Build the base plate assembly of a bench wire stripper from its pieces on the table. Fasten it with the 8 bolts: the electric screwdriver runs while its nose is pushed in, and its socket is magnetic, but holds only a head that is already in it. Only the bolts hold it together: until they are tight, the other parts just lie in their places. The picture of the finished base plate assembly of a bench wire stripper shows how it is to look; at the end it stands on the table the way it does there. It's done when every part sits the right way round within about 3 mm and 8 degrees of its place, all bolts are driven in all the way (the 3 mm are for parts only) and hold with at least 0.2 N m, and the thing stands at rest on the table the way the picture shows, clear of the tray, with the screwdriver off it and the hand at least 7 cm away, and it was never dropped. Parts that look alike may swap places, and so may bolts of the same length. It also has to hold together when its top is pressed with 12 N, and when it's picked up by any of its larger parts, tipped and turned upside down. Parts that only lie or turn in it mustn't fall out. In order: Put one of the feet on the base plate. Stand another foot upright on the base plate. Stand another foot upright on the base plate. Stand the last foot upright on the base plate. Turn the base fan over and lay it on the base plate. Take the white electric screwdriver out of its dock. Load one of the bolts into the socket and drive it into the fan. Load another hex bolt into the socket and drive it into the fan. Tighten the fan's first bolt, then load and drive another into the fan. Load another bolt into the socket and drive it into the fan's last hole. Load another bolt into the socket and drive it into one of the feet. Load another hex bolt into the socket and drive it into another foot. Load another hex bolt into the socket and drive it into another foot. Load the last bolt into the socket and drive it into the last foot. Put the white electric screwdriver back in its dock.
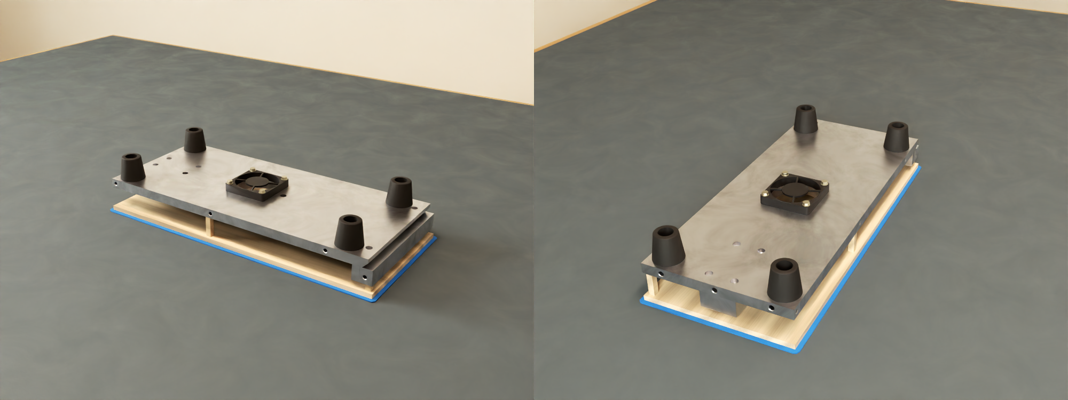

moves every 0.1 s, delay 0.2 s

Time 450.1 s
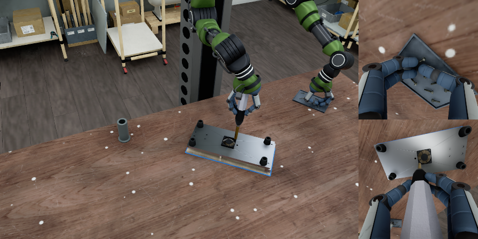C542 R557682461501600499408501540019t500484645i512520646m488518646e523641552 L659729527521598500402521501000t500507629i512493631m488493631e630630595

L501503501t500498499i500503498m500503498
Lt500496498i500505497m500505497
hold
L500500502t500498500i500502499m500503499
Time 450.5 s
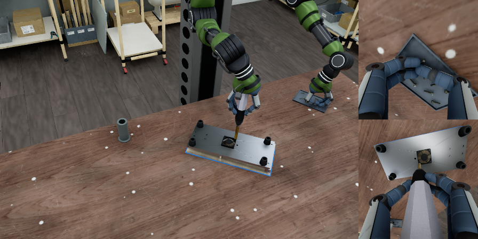C542 R557682461501600499409501541019t500484645i512520646m488518646e523641552 L659729527521598500402521501000t500503627i512496629m488495630e630630595

L499497502t500500501i500501500m500501500
L499494502
L499491502m500502499
L500489501t500499500
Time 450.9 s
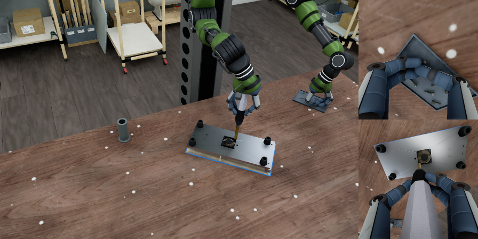C542 R557682461501600500409501541019t500484645i512520646m488518646e523641552 L659729528521598500402521501000t500503628i512496630m488495630e630630595

L500489501
L500490501
L500491502i500502499
hold
